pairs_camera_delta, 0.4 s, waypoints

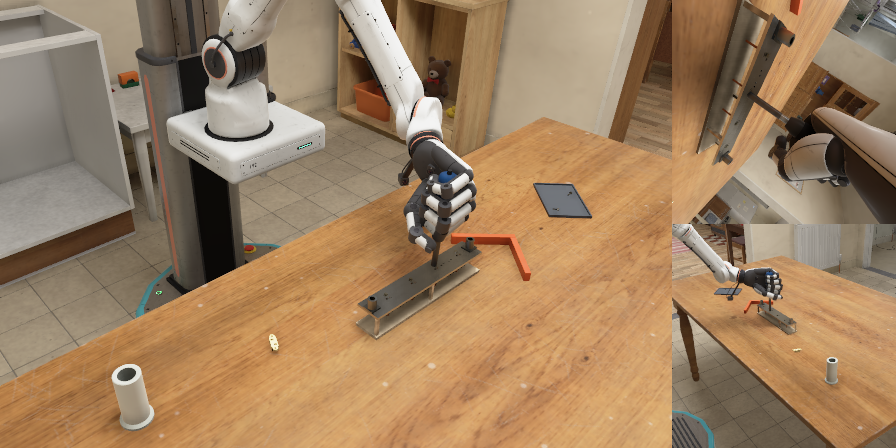R 127 20 988, -56 58 -59, 83 45 -34, 0, tips 49 92 145, 29 59 90, 8 55 92, -14 51 85, -31 49 81. Base. Camera 717, 1 -84 -55

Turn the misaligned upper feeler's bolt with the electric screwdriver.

position x=+22 y=+8 z=-13 rotation rx=-0.1 ry=-13.8 rz=-9.7 thumb thumb_x=-1 thumb_y=+1 thumb_z=+0 index index_x=+1 index_y=+7 index_z=-7 middle middle_x=-1 middle_y=+10 middle_z=-7 ring ring_x=-2 ring_y=+10 ring_z=-8 little little_x=+0 little_y=+7 little_z=-8 | base forward=+0 left=-1 turn_left=+0.0
